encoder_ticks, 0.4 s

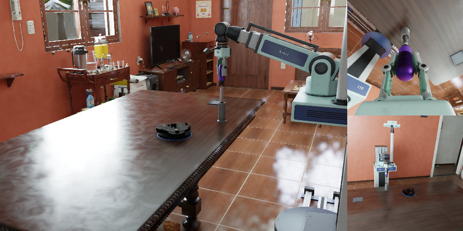R joints 3 108 33 33 0 -109 125, 548 -25 274, 0 0 -100, 78 -62 0, 32. Torso joints 605. Base. Camera -27 1755 578, 42 -86 -28, -90 -43 -2
2083,3281,33,33,2053,810,3475,32,605,0,0,2048

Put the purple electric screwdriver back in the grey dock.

2086,3220,24,25,2052,874,3471,0,605,0,0,2048
